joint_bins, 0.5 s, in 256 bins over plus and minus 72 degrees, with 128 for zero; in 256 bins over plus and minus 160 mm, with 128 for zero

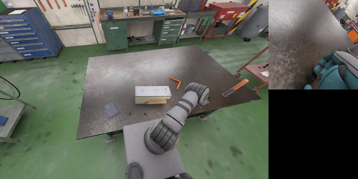R joints 54 68 -21 81 111 18 -102, 288 -506 758, 1 0 -100, 51 -86 0, 19, tips 14 17 90, 14 61 92, 5 36 63. Torso joints 587. Base. Camera 11 143 1551, 58 -12 -80, -20 -98 0

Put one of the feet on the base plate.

128 128 128 128 127 128 129 35 128 131 127 128 125 127 128 128 125 128 128 128 128
